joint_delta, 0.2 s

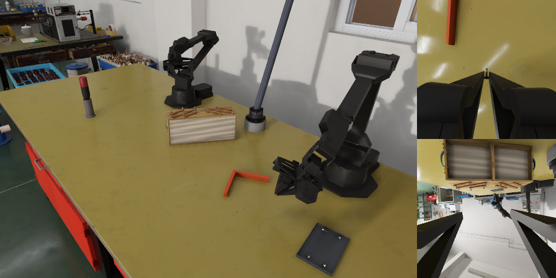R joints 12 -60 158 72 55 -88, 197 -277 222, 35 88 -32, -93 37 -2, 66. L joints -6 -4 130 38 50 9, 383 409 79, 22 -45 -87, -57 66 -48, 6. Camera 1002 781 664, -58 -64 -50, -74 67 1

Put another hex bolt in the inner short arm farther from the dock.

L564483517556477396494
